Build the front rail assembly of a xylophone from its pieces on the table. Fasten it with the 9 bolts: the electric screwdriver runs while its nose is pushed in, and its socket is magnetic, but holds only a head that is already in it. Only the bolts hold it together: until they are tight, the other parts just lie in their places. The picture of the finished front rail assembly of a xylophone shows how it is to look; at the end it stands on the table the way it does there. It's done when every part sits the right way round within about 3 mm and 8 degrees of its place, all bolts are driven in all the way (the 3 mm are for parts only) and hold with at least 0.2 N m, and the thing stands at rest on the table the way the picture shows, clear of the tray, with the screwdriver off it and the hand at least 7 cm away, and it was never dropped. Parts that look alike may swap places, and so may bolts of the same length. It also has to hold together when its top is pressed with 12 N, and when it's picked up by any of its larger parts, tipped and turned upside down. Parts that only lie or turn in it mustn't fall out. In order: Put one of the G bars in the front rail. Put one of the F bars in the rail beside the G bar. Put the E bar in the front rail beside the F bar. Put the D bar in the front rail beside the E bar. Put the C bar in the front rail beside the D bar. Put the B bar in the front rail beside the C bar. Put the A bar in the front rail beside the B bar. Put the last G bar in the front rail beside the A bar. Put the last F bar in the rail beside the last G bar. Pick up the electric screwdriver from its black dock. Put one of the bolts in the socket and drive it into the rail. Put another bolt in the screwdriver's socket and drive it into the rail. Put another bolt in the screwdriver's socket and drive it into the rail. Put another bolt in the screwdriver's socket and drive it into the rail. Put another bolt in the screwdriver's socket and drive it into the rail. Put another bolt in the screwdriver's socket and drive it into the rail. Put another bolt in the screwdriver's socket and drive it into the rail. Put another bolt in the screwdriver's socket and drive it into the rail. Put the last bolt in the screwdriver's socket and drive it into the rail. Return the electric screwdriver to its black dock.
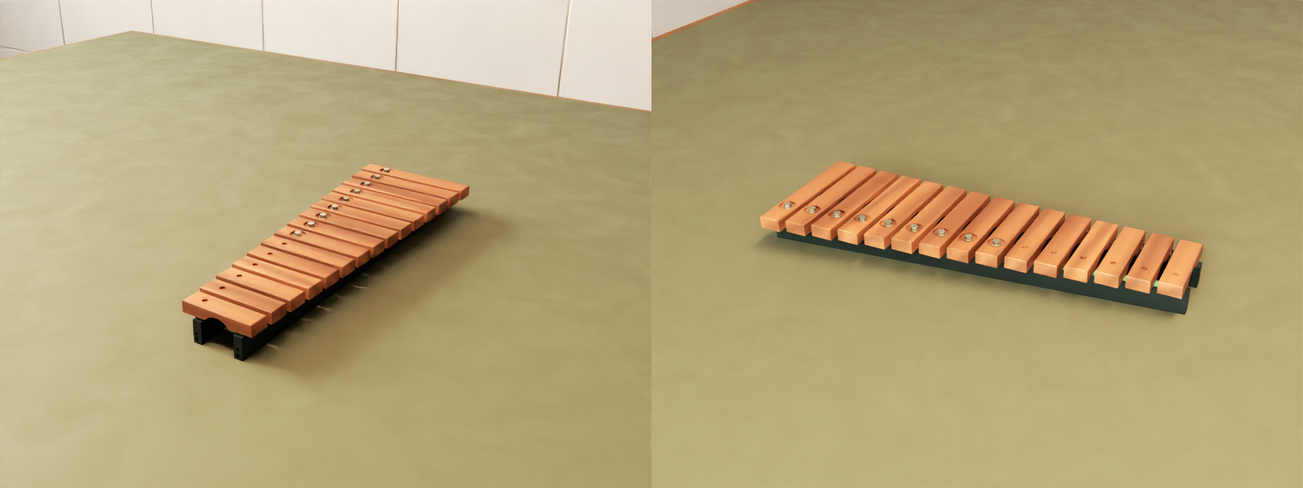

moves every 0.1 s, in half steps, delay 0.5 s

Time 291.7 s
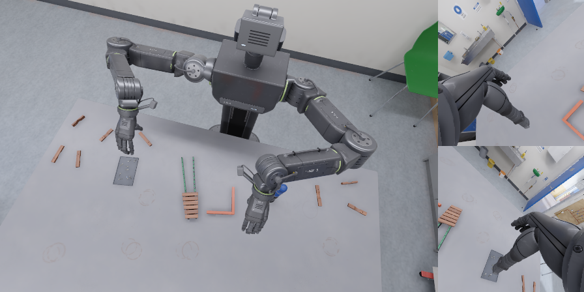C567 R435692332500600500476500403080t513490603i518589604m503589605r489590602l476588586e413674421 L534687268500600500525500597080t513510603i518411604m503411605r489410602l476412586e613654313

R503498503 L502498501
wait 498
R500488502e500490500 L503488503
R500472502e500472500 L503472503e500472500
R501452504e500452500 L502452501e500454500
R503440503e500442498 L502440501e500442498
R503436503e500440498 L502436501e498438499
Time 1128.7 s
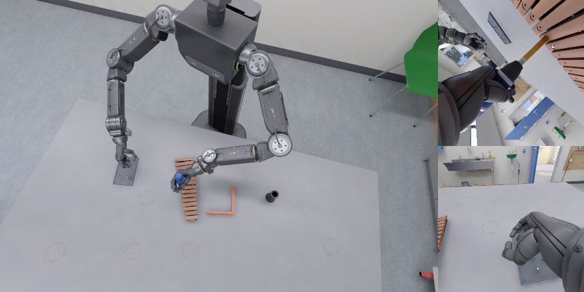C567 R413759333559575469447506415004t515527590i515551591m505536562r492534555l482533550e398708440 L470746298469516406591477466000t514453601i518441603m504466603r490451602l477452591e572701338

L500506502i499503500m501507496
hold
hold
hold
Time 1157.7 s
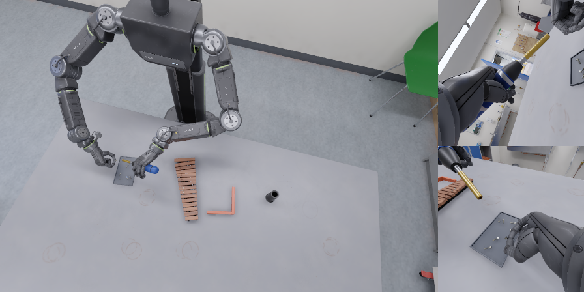C567 R387769340560579515504515401000t515534590i517544591m506538555r492535549l482535545e344702423 L429747316487569429573555540000t514453601i518441604m504466602r490451602l477452591e525714372

hold
Ll501500500
R503496503500502500500
hold
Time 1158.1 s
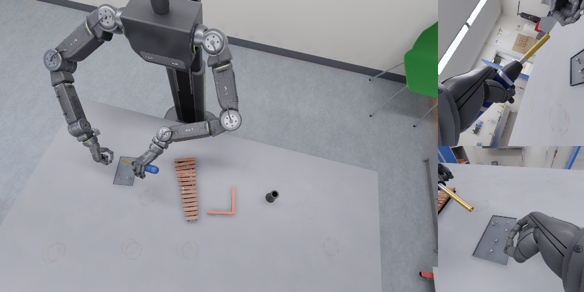C567 R386765342567574504481522404000t515534590i517544591m506538555r492535549l482535545e340698428 L429747316488569429573555540000t514453601i518441604m504466602r490451602l476452591e525714371

hold
hold
hold
hold
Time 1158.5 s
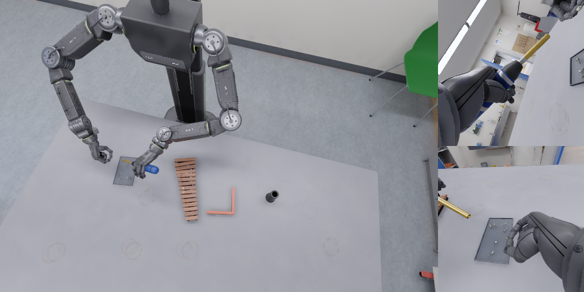C567 R385764342569572498473524407000t515534590i517544591m506538555r492535549l482535545e338696430 L429747316488569429573555540000t514453601i518441604m504466602r490451602l477452591e525714372

hold
Ri500497498
hold
hold
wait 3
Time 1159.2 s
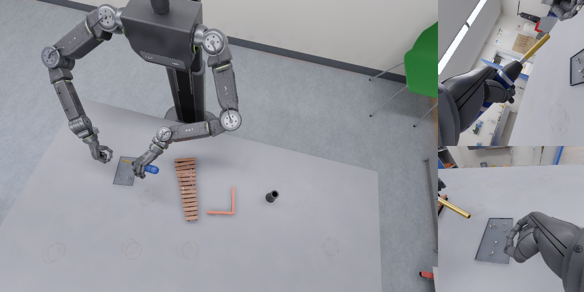C567 R385764342569572498473524407000t515534590i517544591m506538555r492535549l482535545e338696430 L429747316488569429573555540000t514453601i518441604m504466602r490451602l477452591e524714372

hold
hold
hold
hold
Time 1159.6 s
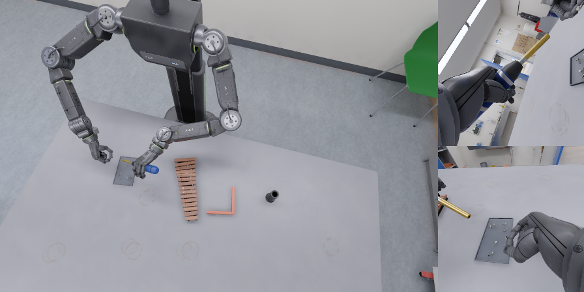C567 R385764342569572498473524407000t515534590i516544590m506537555r492535549l482535545e338696430 L429747316488569429573555540000t514453601i518441604m504466603r490451602l477452591e524714372

hold
hold
Lt500488494
hold
hold
Lm501504498
hold
hold
hold
hold
hold
Rt500502499
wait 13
R500498502499498502500t499502499 L495500503496502501500
R500498500497492503500 L481506507489506505500
R500498500495488503500 L464514511480510509500
R502498500493484504500 L449520517472516513500e458536523
R502498500493484506500t501504498i500499500 L445524518470516514500
R502498500493484506500 L446524522472516513500
R502498501500500500500 L504496501502500500500e500498498
Ll499501500
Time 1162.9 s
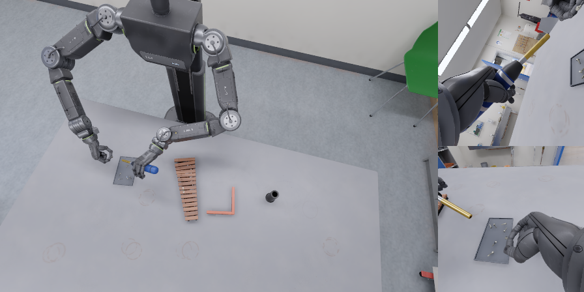C567 R385764342569573498473524407000t515534590i516544590m506537555r492535549l482535545e338696430 L428747316487568428573555539000t514453601i518441604m504466603r490451602l477452591e524714372

hold
hold
Ll500499500
Ll501499500
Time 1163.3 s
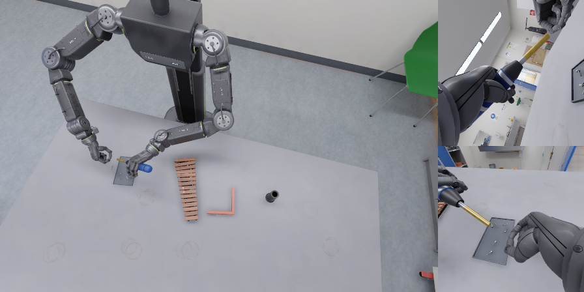C567 R385764342567574502481519404000t515535590i516544590m506537555r492535549l482535545e338697429 L419750318477555420572565524000t514453601i518441604m504466603r490451602l477452591e516721376

hold
Ll501501500
hold
hold
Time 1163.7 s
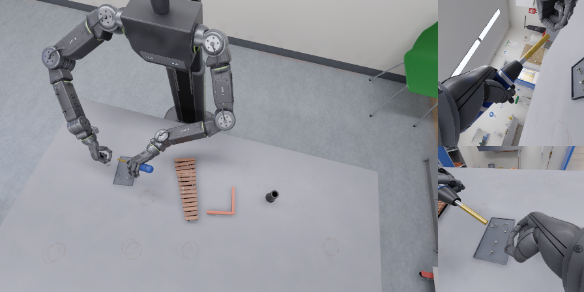C567 R385764342567574502480520404000t515535590i516544590m506537555r492535549l482535545e338696429 L421750318478557421572564526000t514453601i518441604m504466603r490451602l476452591e519719375

hold
Rt500501499i500499500m500500501
Rt500497500i500503501m500499504r500499502l500500501
Rt500493501i499507501m500500504r500499506l500499504
Rt500493501i499507501m500499506l500499503
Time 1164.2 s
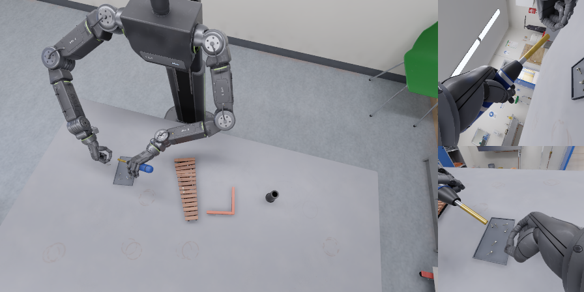C567 R385764342567574501480520404000t515535590i516544590m506537555r492535549l482535545e338696429 L421750317478558421572564527000t514453601i518441604m504466603r490451602l477452591e519719375

hold
Rl500499503
hold
hold
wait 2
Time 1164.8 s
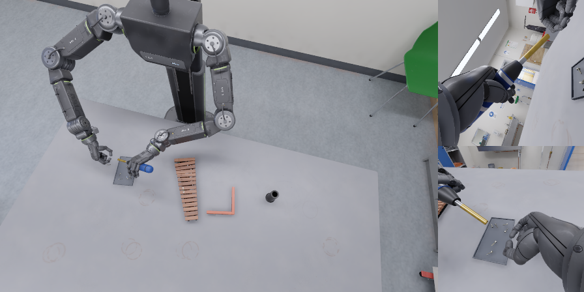C567 R385764342567574501480520404001t515529590i515550591m506537560r492534554l482534548e338696429 L421750317478558421572564527000t514453601i518441604m504466603r490451602l477452591e519719375

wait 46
Ll499500500
hold
hold
Ll500499500
hold
Ll501500500
hold
hold
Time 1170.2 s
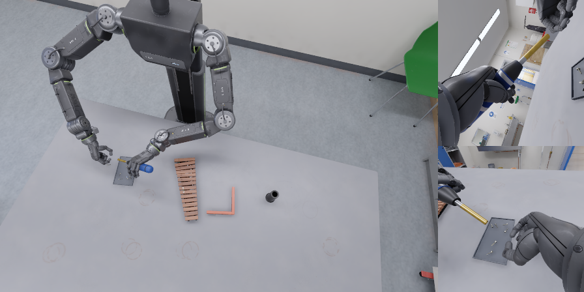C567 R385764342567574501480520404003t515528591i515551592m506536562r492534555l482533550e338696429 L421750317478558421572564527000t514453601i518441604m504466603r490451602l476451591e519719375

hold
R508500498501500506500 L506494499
R517506487503500518500 L512488489501498496500
R528512474503500528500 L522482474502496491500
R534516464504502538500 L531476459503496489500
R537516460505502542500 L538472449503496487500
R537514458505502542500 L543468443502496485500
R537514458505502542500 L545466443504496483500
R539514459505502544500 L545466443504494483500i499503499e520450464
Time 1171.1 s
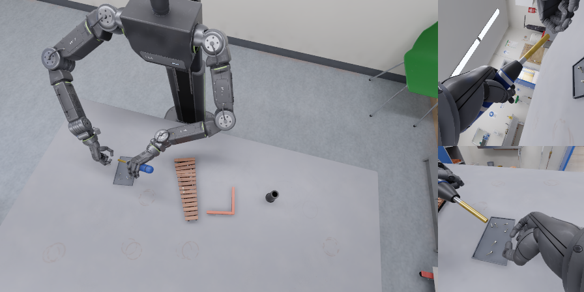C567 R386764341565576502480520404003t515528591i515551592m506536562r492534555l482533550e339696428 L421749317479558421573563527000t514453601i518441604m504466603r490451602l477452591e519719375

R539516459505502544500 L538470449503496487500
R539518459505502544500 L532476457501496489500
R538518461505500542500 L522482472502498493500
R536516464504500540500 L511488487501498496500
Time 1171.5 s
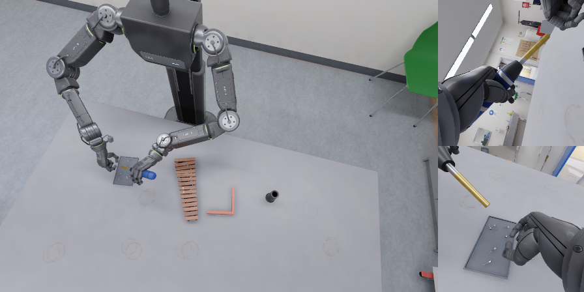C567 R391768334543590505474517405003t515528591i515551592m506536562r492534555l482533550e344699419 L428745307486560421577557530000t514453601i518441604m504466603r490451602l477452591e522714371

R528514474502500532500 Li500502500
R517508485
L500496502t499488494
hold
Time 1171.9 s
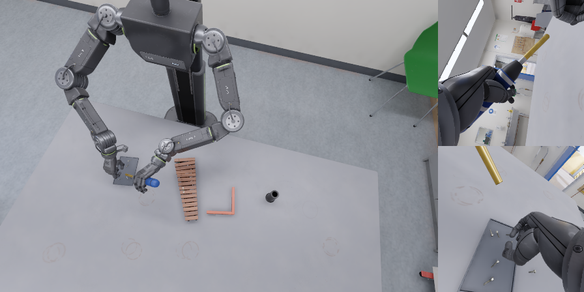C567 R397772326519598507469513406003t515528591i515551592m506536562r492534555l482533550e354702408 L435741298493562422581550532000t514453601i517442603m504466603r490451602l477452591e526706366

hold
hold
hold
hold
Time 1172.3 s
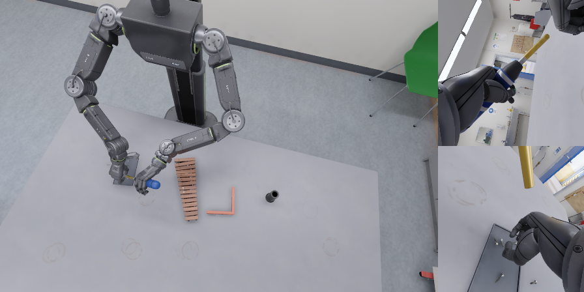C567 R401774322503600509467509406003t515528591i515551592m506536562r492534555l482533550e365704400 L436740297494562422581549533000t514453601i517441603m504466603r490451602l477452591e526705365

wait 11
Li501503500
hold
hold
hold
Li500502500
hold
hold
hold
hold
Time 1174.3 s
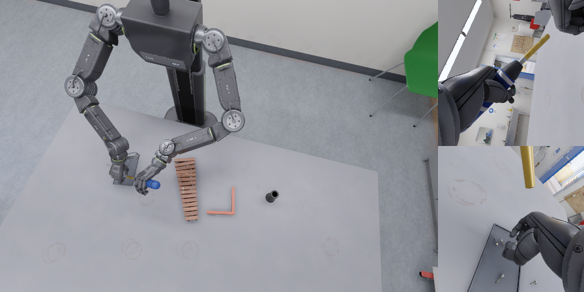C567 R401774322502600509468509406003t515528591i515551592m506536562r492534555l482533550e365704400 L436740297494562422581549533000t514453601i518441604m504466603r490451602l477452591e526705365

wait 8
R500502502 Lt500488494
R499514502500502500500
R498526500e515506494
R498538500
R498540500500502500500
R499534502
R499524502
hold
R501508504
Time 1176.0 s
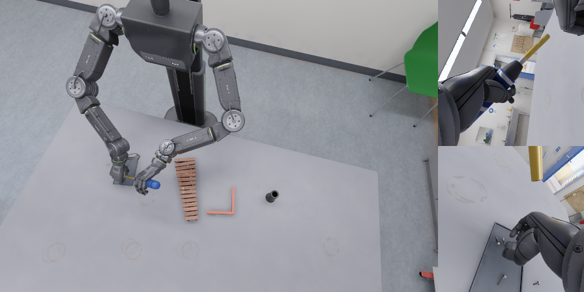C567 R401777322503600509467509406003t515528591i515551592m506536562r492534555l482533550e366705399 L436740297494562422581549533000t514453601i518441604m504466603r490451602l477452591e526705365

Rt500502500
Rt500504499i500499501l500500499
Rt501507497i501497499m500500498r500500498l501500498
Rt501508496i501495498m500500497
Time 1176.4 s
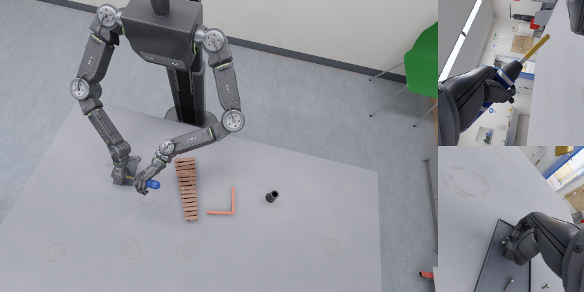C567 R400783321503600509466509406003t515528591i515550590m506536562r492534555l482533550e369707399 L436740297494562422581549533000t514453601i518441604m504466603r490451602l477452591e526705365

Ri501495499r500500497l501500498 Li500503500m501504499
Rt500503499i500498501m500500497l501500498
Ri500498501m500500497r500500498l500500498 Lm501504498
Rt500503499i500497500r500500498l500500498 Lm501506496
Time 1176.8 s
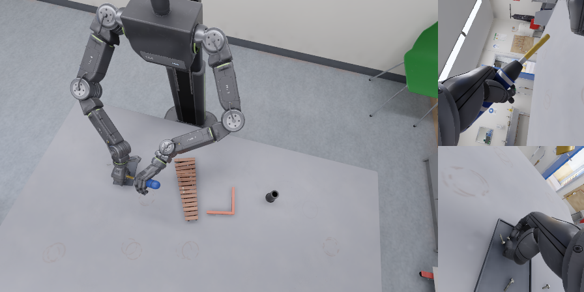C567 R400783321503600508466509406000t515530590i515550590m506536562r492534555l482533550e369707399 L436740297494562422581549533000t514453601i518441604m504466603r490451602l477452591e526705365

Rt500501500i500498501m500500497r500500498l500500498
Rr500500498 Lm501504497
Rt500502500m500501498l500501499 Lm500503499
Rt500501500i500499501r499501499
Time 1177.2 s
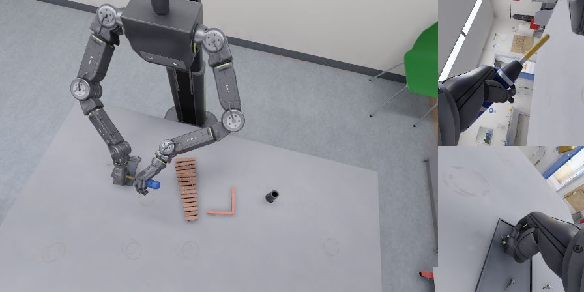C567 R400783321503600508466509406000t515535588i516547588m506536558r492534552l483533547e369707399 L436740297494562422581549533000t514453601i518441604m503465604r490451602l477452591e526705365

Rm500501500
Rl500501499 Lt498488494
Ri500500501r500501499
Rm500500501r500501500 Lm499504498
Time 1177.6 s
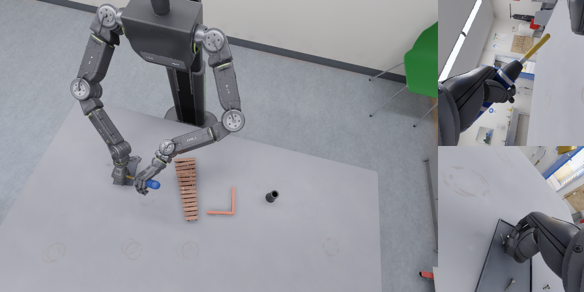C567 R400783321503600508466509406000t515534589i516546589m506536555r492534550l483533545e369707399 L436740297494562422581549533000t514453601i518441604m504466603r490451602l477452591e526705365

Rt499500500l500500501 Ll501500499
Rt500501500m500500502r500500501
R499504504i500499501m500500501 Ll501501500
R499502504 Lt496487494l500501500
Rm500500499r500500499l500500499
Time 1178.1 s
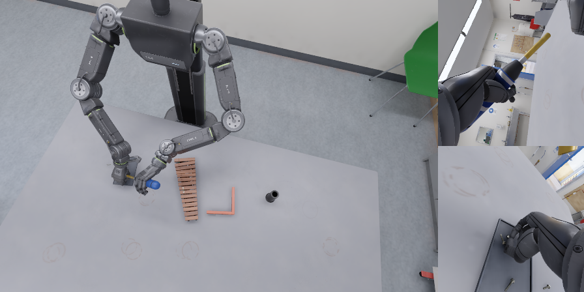C567 R400783321503600508466509406000t515534589i516546589m506537555r492535549l482534544e369707399 L436740297494562422581549533000t516453601i518442604m505465604r490451602l477452591e526705365

Rt500502499
Lt496486493
Li500502500m499503499
hold
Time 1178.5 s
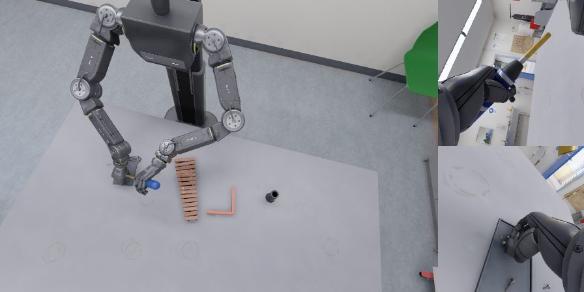C567 R400783321503600508466509406000t515534589i516546589m506537556r492535550l482534545e369707399 L436740297494562422581549533000t516453601i518442604m505464604r490451602l478452591e526705365

Lm499505498
Lm500506497
hold
hold
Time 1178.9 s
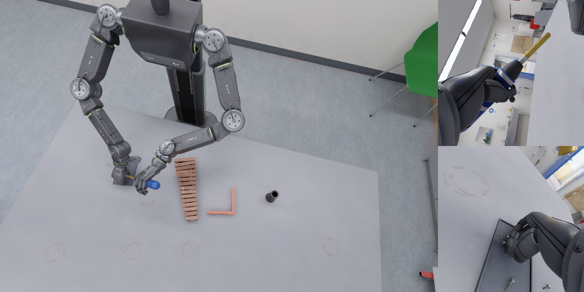C567 R400783321503600509466509406000t515534589i516546589m506537555r492535549l482534544e369707399 L436740297494562422581549533000t516454601i518442604m505465604r490451602l478453590e526705365

Lm501506496
Lt499487493
hold
hold
Lt499488494m501505498
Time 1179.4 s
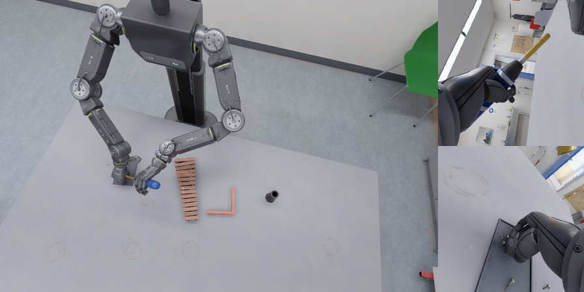C567 R400783321503600509466509406000t515534589i516546589m506537555r492535549l482534544e369707399 L436740297494562422581549533000t514453601i518441604m504465604r490451602l478453590e526705365

Li500504499
hold
Lt500488494
hold
R498500507498500492500 Li500502500m501506496
R496500507494502485500 Ll499500500
R496496507492502477500
R495494505491504473500 Lm501505498
R495492505489502472500i500498500 Lm501504498
R495490503488502470500i500498499
R497484505487502466500 L501494504m501506497
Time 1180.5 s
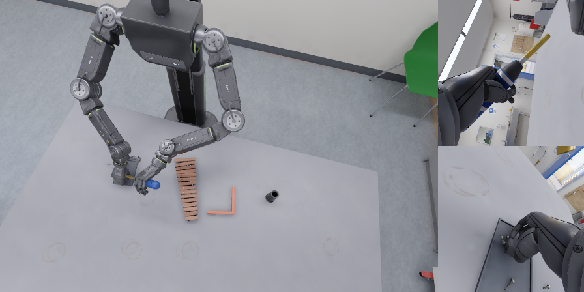C567 R400783321504600508466509406000t515534589i516546589m506537555r492535549l482534544e369707399 L436740297494562422581549533000t514453601i518442604m504466603r490451602l478453590e526705365

R495478505487504464500i500498499e468496527 L501494506502502500500l501500500
R493470506486504460500
R491466504483504459500t500502500 L501496504
R487462505483506459500
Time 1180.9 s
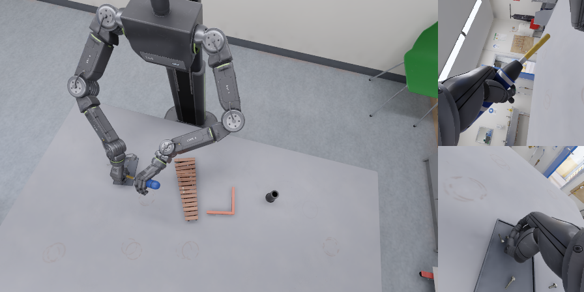C567 R400782322518598503466509406000t515535589i516546590m506537555r492535549l482534544e364708403 L436740297494562422581549533000t514453601i518441604m504466603r490451602l476452590e526705365

R485458506481506459500
R482452509481506459500i500497498
R480450509481506459500
R482454509482506463500
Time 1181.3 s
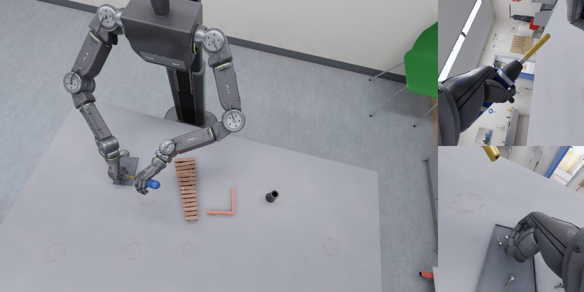C567 R400780322535594497466509406000t515535589i516546590m506537555r492535549l482534544e359708408 L436740297494563422581549532000t514453601i518441604m504466603r490451602l477452590e526704365

R485460508484506471500
R493474506489504482500
R497486505496502491500
Lm501506496
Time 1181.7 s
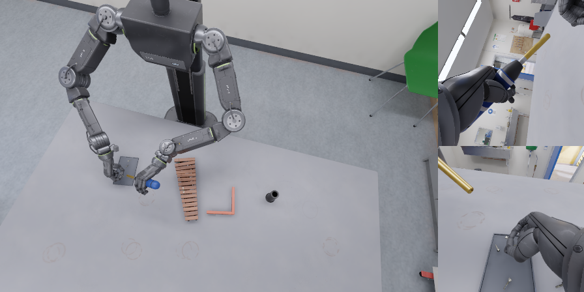C567 R398772322559580485465508407000t515535590i516546591m506537555r492535549l482534544e353707415 L436740297493563423581548532000t514453601i518441604m504466603r490451602l477452590e526704365

hold
hold
R503498503
hold
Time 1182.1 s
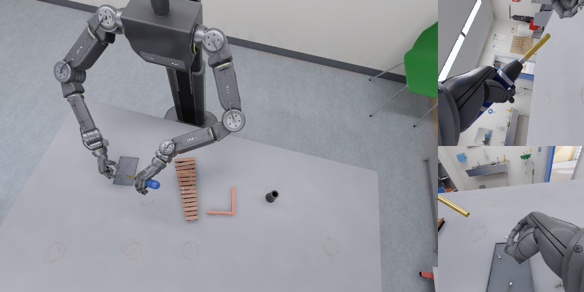C567 R395765322571566476463506407000t515535590i516546590m506537555r492535549l482534544e348705419 L436740297493563423581548532000t514453601i518441604m504466603r490451602l477452590e526704365

Lm501505498
Li499503500
hold
Lm501506496
hold
Ri501497498
Lm501505498
Lm501504498
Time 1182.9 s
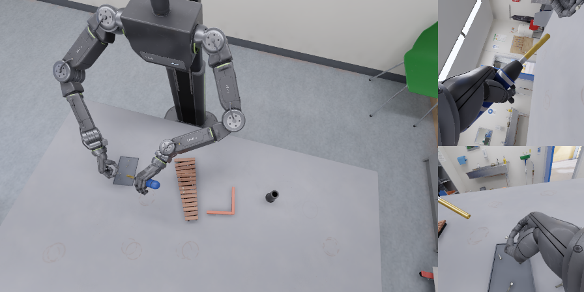C567 R395764323572565476463506407000t515535590i516546590m506537555r492535549l482534544e348704419 L436740297493563423581548532000t514453601i518441604m504466603r490451602l477452590e526704365

hold
Lm501506496
hold
Lm501505497l500501500
Lm501504498
hold
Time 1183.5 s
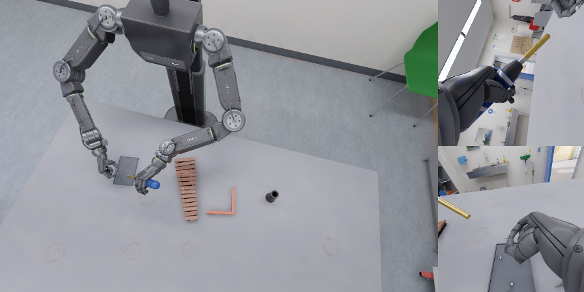C567 R395764323572565476463506407000t515535590i516546590m506537555r492535549l482534544e348704419 L436740297493563423581548532000t514453601i517441604m504466603r490451602l477452590e526704365

Rt500502499i499499501 Ll500499500
Lm501505498
hold
Rt500503499i500498500 Ll500501500
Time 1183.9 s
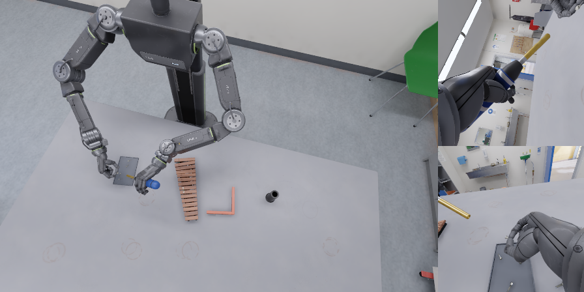C567 R395764323572565476463506407000t515535590i516546590m506537555r492535549l482534544e348704419 L436740297493563423581548532000t514453601i517441604m504467602r490451602l477452590e526704365

Ri500498499
hold
Lm501506496l500499500
Ll500499500
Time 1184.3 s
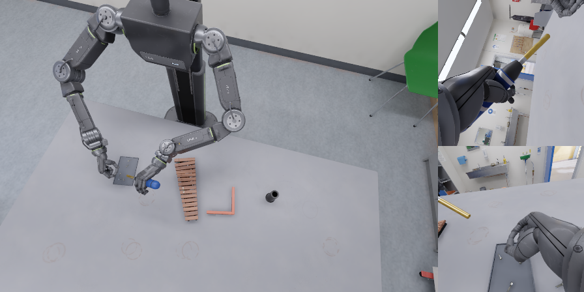C567 R395764323572565476463506407000t515535590i516545590m506537555r492535549l482534544e348704419 L436740297493563423581548532000t514452601i517441604m504466602r490451602l477452590e526704365

hold
Lm501504498l500501500
hold
hold
Lm501505497l501500500
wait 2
Lm501504498
hold
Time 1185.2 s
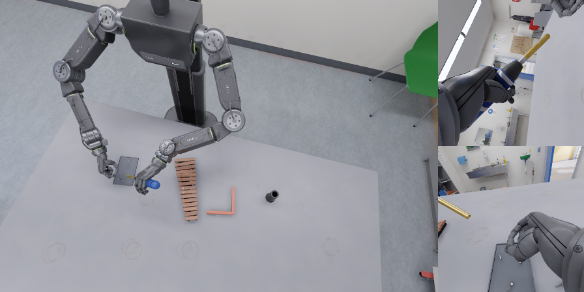C567 R395764323572565476463506407000t514536590i516544591m506537555r492535549l482534544e348704419 L436740297493563423581548532000t514452601i517441604m504466603r490451602l476452591e526704365

hold
hold
hold
L503494503
L501486504
L500496502
L500500502
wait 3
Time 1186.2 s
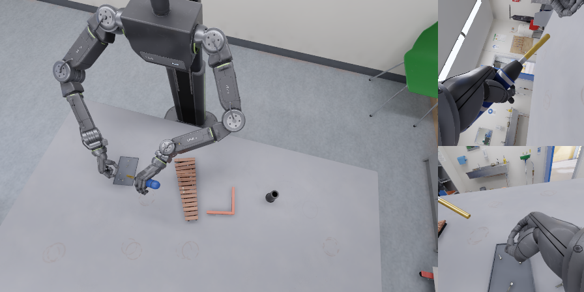C567 R395764323572565476463506407000t514536590i516544591m506537555r492535549l482534544e348704419 L436740297493563423581548532000t514452601i517441604m504466603r490451602l477452591e526704365

hold
hold
hold
hold
